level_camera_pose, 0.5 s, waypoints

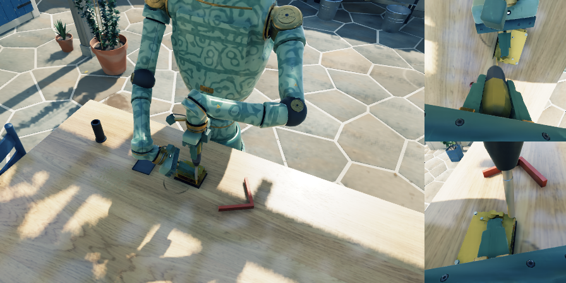R -51 924 723, 84 54 -7, -8 0 -100, 0. L -30 779 693, -1 100 0, 41 0 91, 31. Base. Camera 983, 2 72 69, 100 -3 0
R487731431584554493492500400000 L493695423499600500541500591031 B500500500

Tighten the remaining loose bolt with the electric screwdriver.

R487731431584554494492500400000 L493697423499600501540500592000 B500501500
